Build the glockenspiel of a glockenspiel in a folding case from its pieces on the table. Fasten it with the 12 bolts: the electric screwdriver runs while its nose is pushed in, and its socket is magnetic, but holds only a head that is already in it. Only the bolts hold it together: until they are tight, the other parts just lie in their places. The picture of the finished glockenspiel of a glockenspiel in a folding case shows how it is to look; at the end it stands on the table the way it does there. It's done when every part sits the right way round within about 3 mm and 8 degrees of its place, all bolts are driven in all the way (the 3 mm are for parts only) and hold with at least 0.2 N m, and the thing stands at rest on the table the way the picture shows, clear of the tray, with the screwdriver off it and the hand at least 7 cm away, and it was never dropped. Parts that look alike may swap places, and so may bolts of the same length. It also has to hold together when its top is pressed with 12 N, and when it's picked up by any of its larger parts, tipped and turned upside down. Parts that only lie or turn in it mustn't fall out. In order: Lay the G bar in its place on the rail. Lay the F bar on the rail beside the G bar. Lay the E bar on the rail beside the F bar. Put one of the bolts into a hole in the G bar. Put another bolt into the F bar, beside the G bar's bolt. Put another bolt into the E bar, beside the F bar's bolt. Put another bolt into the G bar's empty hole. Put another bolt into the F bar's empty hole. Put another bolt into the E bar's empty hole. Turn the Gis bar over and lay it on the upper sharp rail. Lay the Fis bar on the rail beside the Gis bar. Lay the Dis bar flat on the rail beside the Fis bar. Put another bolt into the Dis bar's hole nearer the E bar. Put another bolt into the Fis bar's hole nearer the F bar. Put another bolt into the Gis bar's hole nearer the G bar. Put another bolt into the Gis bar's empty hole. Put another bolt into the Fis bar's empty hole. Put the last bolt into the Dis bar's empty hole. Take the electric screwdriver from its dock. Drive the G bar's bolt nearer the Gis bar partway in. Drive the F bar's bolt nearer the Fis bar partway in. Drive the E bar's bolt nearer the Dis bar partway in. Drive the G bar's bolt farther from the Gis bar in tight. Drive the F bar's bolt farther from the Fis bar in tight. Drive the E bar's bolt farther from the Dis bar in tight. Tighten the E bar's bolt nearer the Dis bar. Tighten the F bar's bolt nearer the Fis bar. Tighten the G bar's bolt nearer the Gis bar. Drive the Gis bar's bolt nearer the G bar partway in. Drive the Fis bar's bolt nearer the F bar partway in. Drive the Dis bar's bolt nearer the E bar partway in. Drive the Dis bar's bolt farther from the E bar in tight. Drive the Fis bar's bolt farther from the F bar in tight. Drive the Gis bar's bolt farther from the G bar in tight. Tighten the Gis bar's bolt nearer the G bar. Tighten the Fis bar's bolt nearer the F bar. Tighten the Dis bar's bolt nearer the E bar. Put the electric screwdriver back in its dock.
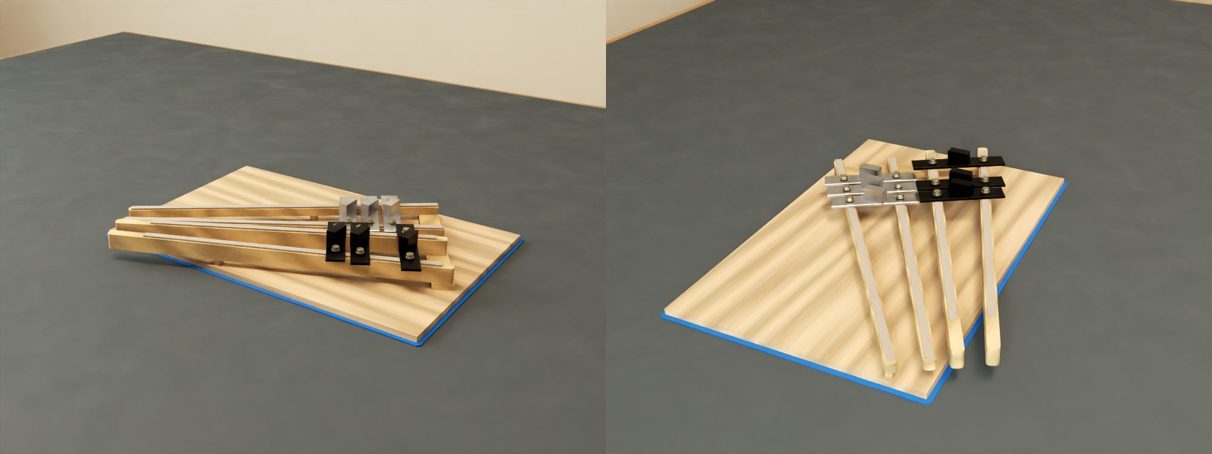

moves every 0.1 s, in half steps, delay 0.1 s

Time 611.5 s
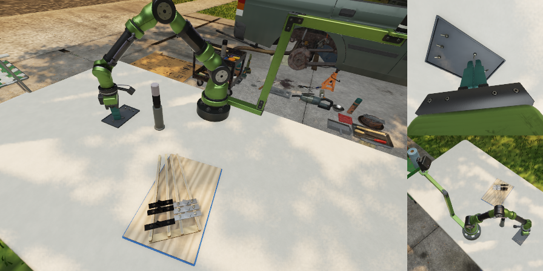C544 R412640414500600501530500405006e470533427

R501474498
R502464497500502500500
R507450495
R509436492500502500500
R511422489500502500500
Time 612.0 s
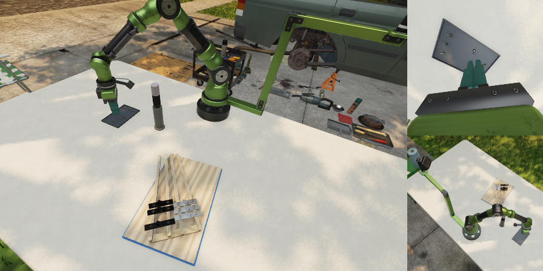C544 R413632413500600500530501404006e474529428

R515414484500504500500
R523418477500506500500
R531430471500508500500
R541448461501510498500
R551466451501514498500
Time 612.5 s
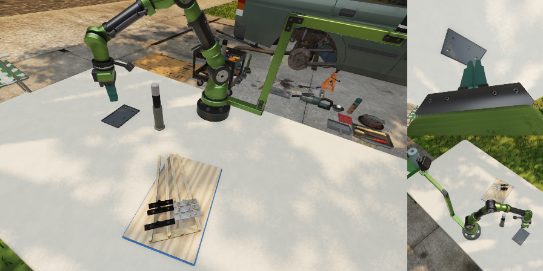C544 R418610408499600500525501403006e486521428

R562478444500516500500
R567486441498516499500
R567490438498518499500
R565492439500520500500
R565494439500520500500
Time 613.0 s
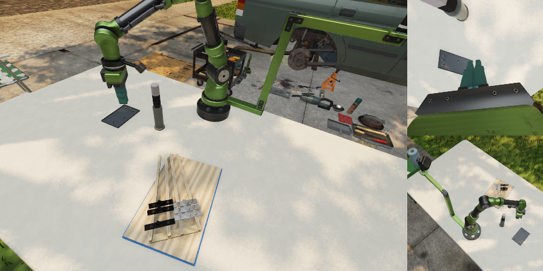C544 R435604393499600500510500401006e498516426

R565496439498518499500
R562504440500520497500
R560514443501520498500
R555530449500516500500
R549546457499514502500
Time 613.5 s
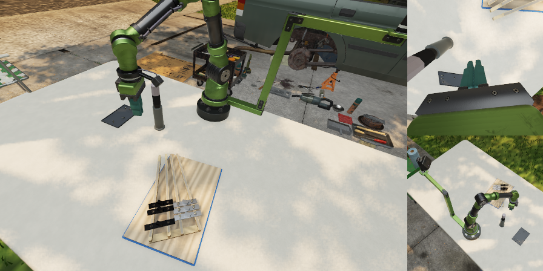C544 R452605376500600501491501400006e504514423

R540566465500512500500
R531580471498510499500
R527586475498510499500e469520465
R524584479500508500500
R519574482499506502500
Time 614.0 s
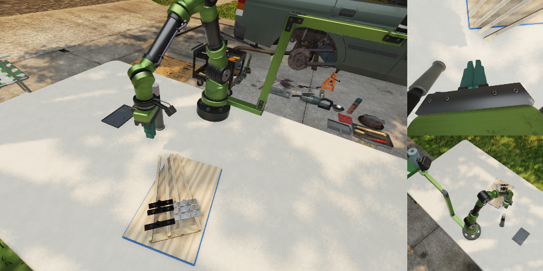C544 R462623367500600501480501402006e500518415

R515564484499506502500
R509548492
R505534497
R501520498
R501510498
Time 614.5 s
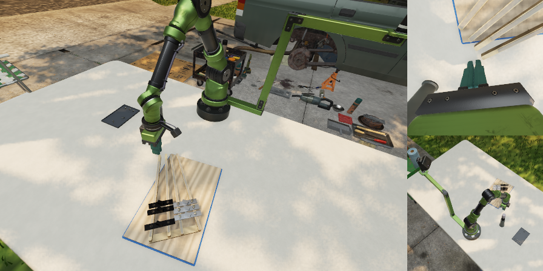C544 R466639363499600501476501403006e495524406

hold
hold
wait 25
R500502500
R500504500
R500506500
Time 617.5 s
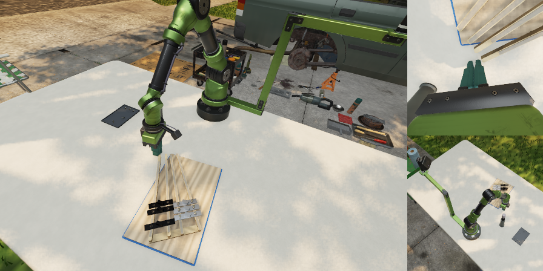C544 R466640363499600501477501403006e495524406

R500508500
R500506500
hold
hold
R500500500
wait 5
R500500500500500500515
R500500500500500500509
hold
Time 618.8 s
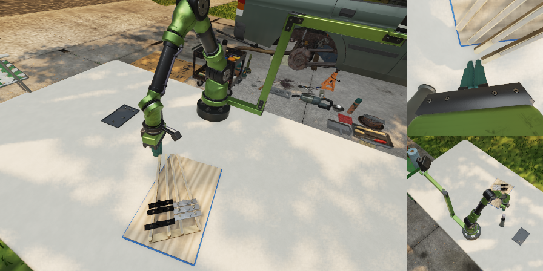C544 R466642363499600501477501403006e494525405

hold
hold
hold
hold
hold
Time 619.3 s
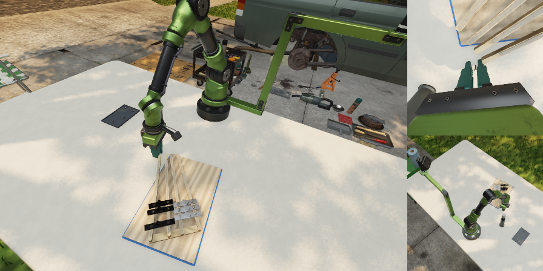C544 R466642363499600501477501403015e494525405

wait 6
Re511500493
hold
hold
hold
hold
hold
R500498500
R500492500498500499500
R500482500497502495500
